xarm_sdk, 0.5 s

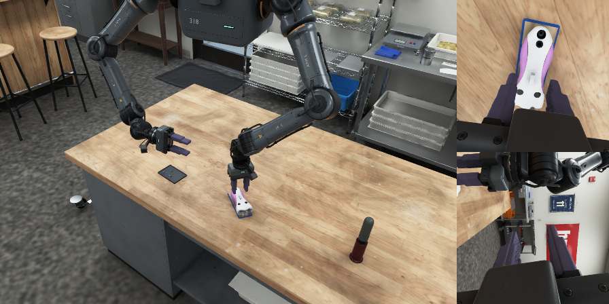R 268 -23 273, 3 100 -5, -13 6 99, 38. L 196 174 84, 0 0 -100, -68 73 0, 41. Base. Camera 1221 581 1077, -73 -33 -59, -42 91 2
right.set_servo_cartesian([268.4, -23.4, 273.4, 93.1, 7.5, 178.6])
right.set_gripper_position(342)
left.set_servo_cartesian([195.9, 174.0, 84.2, 180.0, 0.0, -137.0])
left.set_gripper_position(366)
base.move(0.0, 0.0, 0.0)

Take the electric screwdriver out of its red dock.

left.set_servo_cartesian([201.8, 224.2, 103.6, 178.2, -2.7, -125.2])
left.set_gripper_position(592)
base.move(0.2, 0.0, 0.0)
